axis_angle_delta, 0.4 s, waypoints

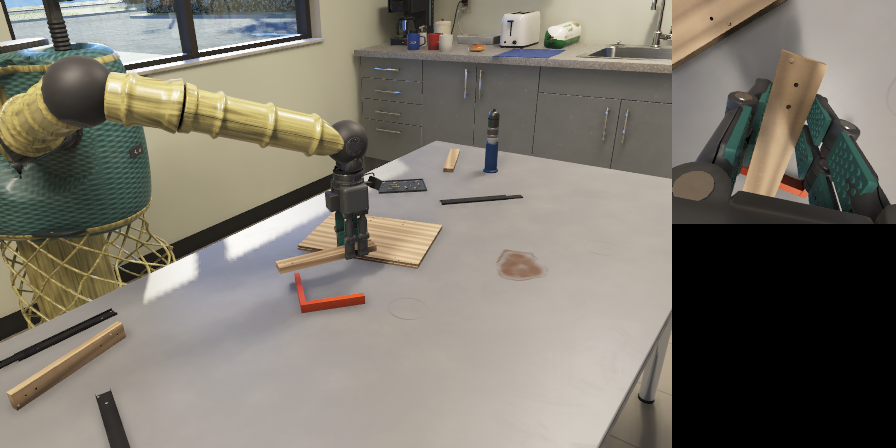R 871 -281 842, 0 0 -100, 56 -83 0, 33. Base. Camera 1097 -1289 1374, -23 88 -42, 97 22 -6

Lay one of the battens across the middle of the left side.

position: 1.6 16.0 -0.5; rotation: 0.01 -0.01 1.00 24.9; gripper: 0.0
base: 0.0 0.0 0.0
